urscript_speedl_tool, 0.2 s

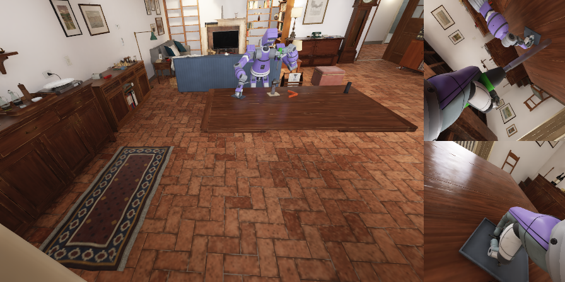R 272 812 1923, 3 100 -3, -61 -1 -79, 2, tips 17 34 106, 18 60 108, 7 43 74, -10 40 66. L 647 399 1932, -40 10 -91, 91 -9 -41, 0, tips 14 -39 123, 18 -47 124, 7 -40 76, -10 -39 73. Base. Camera 1571, -3 59 81, 100 5 0

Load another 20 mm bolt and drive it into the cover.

speedl(in_tool([-0.001, 0.001, 0.008, 0.00, 0.00, 0.00]), a=5) # right
rq_move(249) # right
set_thumb([0.000, 0.000, 0.000]) # right
set_index([0.000, 0.000, 0.000]) # right
set_middle([0.000, 0.000, 0.000]) # right
set_ring([0.000, 0.000, 0.000]) # right
speedl(in_tool([0.000, 0.000, 0.000, 0.00, 0.00, 0.00]), a=5) # left
rq_move(255) # left
set_thumb([0.000, 0.000, 0.000]) # left
set_index([0.000, 0.000, 0.000]) # left
set_middle([0.000, 0.000, 0.000]) # left
set_ring([0.000, 0.000, 0.000]) # left
set_base([0.000, 0.000, 0.00])
